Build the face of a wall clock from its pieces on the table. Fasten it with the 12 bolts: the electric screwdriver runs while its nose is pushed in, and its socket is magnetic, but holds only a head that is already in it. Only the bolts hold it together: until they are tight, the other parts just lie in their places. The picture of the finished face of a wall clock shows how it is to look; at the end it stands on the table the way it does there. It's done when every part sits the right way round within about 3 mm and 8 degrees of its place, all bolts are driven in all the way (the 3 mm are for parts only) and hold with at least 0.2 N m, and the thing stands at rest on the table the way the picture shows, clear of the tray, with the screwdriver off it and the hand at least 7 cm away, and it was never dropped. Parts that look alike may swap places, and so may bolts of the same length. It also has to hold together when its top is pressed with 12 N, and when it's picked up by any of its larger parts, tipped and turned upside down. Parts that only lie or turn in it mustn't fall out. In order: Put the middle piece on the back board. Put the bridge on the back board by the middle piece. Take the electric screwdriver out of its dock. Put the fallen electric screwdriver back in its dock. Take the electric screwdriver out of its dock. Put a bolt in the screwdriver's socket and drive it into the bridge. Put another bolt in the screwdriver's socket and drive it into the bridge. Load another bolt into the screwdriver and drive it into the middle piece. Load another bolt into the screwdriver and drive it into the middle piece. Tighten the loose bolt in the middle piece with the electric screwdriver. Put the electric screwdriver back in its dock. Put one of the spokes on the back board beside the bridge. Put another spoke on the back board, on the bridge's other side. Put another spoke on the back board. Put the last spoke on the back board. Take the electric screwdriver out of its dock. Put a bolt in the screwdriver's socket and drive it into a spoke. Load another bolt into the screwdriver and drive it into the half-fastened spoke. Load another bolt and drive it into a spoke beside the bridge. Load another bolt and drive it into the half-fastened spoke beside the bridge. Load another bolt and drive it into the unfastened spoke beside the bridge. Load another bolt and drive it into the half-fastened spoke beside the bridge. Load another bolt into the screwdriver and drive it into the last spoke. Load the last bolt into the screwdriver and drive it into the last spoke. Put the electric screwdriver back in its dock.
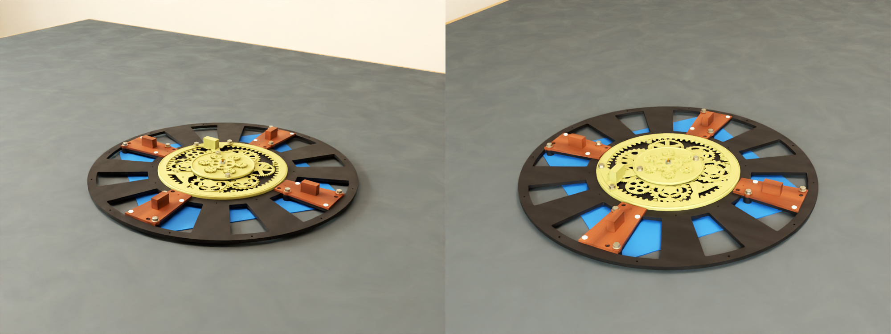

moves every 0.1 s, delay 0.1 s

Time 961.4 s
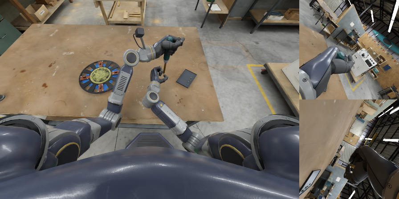C564 R523621355578521559439500579007t518531607i518563608m506544574r490540565l479539560e554630254 L538572349596503473473506404000t534435602i520459566m505461566r491466562l478468559e452621283 E500564

R504502477t500503500i500498500r500500501 L498495501
R511502479501504505500t500503499i500498499 L492493504500499500500
R517501487503510510500t500508496i501493497m500500498r500500498l500500498 L485494507500497500500
R521501498504515514500t501512493i502489494m500500497r500500497 L473499513500493501500
R522501506504518517500t501513493i502488493m500500497r500500497l501500497 L463505518500489501500
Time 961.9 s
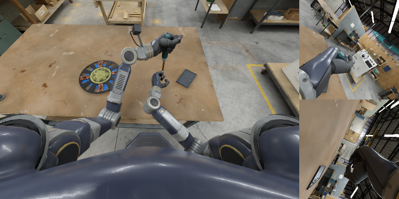C564 R526622347579526555445494583001t518535605i518560606m506544574r490540565l479539559e555630248 L534570351597502475475506403000t535435602i520459566m505461566r491466562l478468559e451621284 E500564

R522501509504519518500t501508497i501492497m500500497r500500497 L458508519501487501500r498489493
R522500509505519518500t501505499i501495499m500500497r500500497l501501498 L457508519501487501500
R523500509505519518500t500493503i499505504m500500502r500499503l500500502 L459509518500487501500t499499498
R524500509505519518500m500500502r500499503l500499503 L459508518500487500500
R525501510505518518500t499494503m500500502r500499503 L459509519500488501500
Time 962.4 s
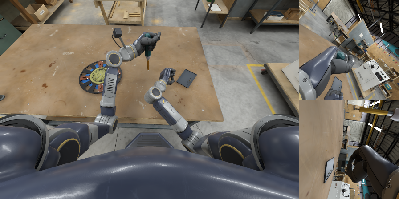C564 R541624351581553527487472595000t518539604i519555606m507544571r490540563l479540557e553629259 L510575364600503501500506400000t534435602i520459566m505461566r490466562l478468559e446625276 E500564

R525502510505518519500m500500502r500500502l500500502 L459509519500487501500
R524502509504519519500l500500501 L460510519500487501500
R523502508504519518500m500500502r500501501 L460510518500487501500
R524502509505518518500 L459509518500487500500i501495490r499489493
R524503509505518518500 L459508518500487500500
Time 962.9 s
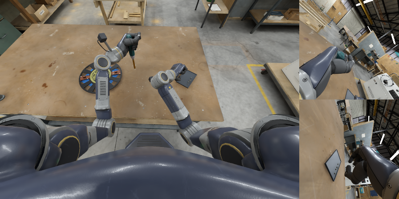C564 R552626355566575508527467591001t517535607i519558607m507543573r490540566l479539560e551628267 L490580375597503522522506403000t534435601i520459566m505461566r490466562l478468559e445626273 E500564

R524504508505519518500 L460508519500487501500t500499500l501492492
R523505508505518518500 L461509519500487501500
R523506508505518518500 L462511517500488501500
R523506508505519519500 L465513516499489501500
R523508507505518518500 L474515512499493500500
